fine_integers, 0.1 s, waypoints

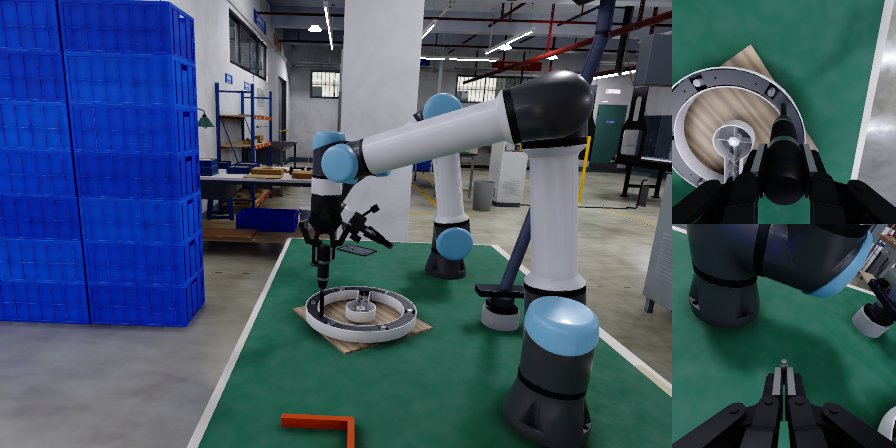R 301 -314 137, -86 13 -50, -3 96 29, 2. L 501 92 223, 2 0 -100, 100 0 2, 29. Camera 462 1150 542, 1 -97 -23, -100 -2 3
30075,-31372,13685,2056,-20968,-2990,190,50123,9233,22250,22054,22151,152,2928

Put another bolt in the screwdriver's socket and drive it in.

29432,-27289,14380,488,-19740,-3447,0,50115,9275,21928,22073,22194,48,14
